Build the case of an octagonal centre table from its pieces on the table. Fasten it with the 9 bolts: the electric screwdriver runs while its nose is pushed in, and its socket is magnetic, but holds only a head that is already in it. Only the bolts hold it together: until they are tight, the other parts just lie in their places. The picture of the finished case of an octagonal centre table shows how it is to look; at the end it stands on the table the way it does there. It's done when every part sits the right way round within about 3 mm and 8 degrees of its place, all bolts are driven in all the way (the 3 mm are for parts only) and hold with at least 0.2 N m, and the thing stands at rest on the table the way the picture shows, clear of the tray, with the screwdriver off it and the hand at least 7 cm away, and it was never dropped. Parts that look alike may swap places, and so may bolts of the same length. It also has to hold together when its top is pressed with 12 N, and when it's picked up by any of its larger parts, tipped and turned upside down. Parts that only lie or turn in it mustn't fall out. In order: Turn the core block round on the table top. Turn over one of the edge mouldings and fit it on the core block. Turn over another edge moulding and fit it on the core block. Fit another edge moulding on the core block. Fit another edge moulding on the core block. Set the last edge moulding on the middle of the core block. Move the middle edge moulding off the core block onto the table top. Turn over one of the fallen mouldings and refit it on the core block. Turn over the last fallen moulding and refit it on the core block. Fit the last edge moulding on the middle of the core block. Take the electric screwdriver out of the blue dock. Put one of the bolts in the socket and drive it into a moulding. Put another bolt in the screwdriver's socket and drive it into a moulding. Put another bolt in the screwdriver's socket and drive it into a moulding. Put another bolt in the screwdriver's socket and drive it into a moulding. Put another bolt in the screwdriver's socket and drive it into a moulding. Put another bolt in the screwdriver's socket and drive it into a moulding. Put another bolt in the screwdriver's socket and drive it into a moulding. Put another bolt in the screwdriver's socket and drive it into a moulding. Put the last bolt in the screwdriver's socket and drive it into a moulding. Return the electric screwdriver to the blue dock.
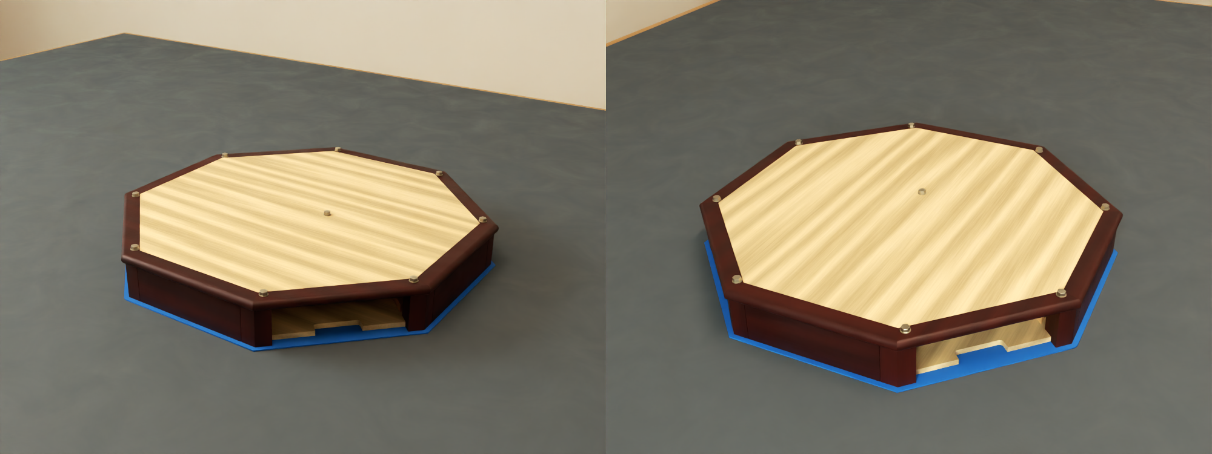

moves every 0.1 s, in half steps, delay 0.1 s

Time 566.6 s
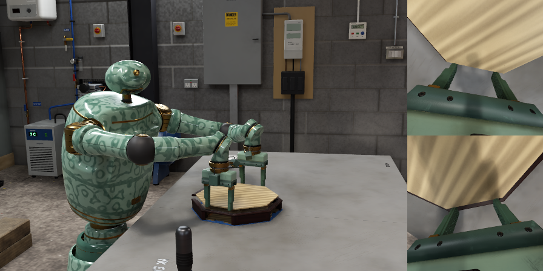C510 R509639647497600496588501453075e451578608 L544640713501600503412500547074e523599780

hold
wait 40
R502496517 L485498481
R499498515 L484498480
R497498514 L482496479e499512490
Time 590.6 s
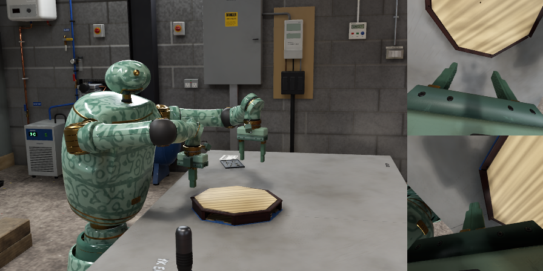C510 R486636699499600500588501453000e465569631 L544615714500600500412500547074e525582781

R504518502
R504526502499500497500
R504526502
R502520501
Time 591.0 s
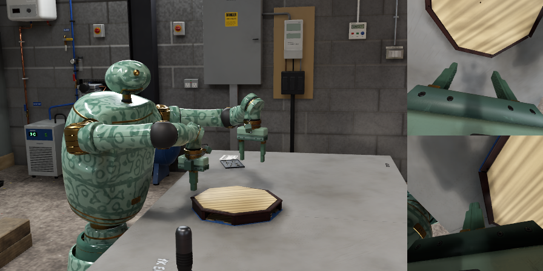C510 R487640700500600500588500453000e465573632 L544615714500600500412500547074e525582781

R502512501
hold
hold
hold
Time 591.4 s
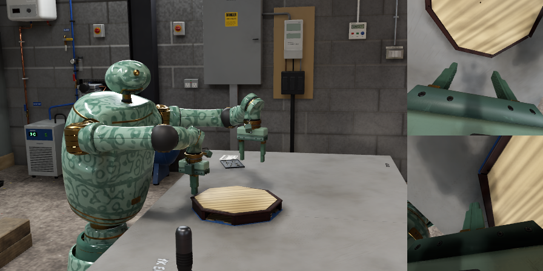C510 R487643700500600500588500453000e465574632 L544615714500600500412500547074e525582781

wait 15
R501500498
R505500496
R507498495
R506498497
R505500498
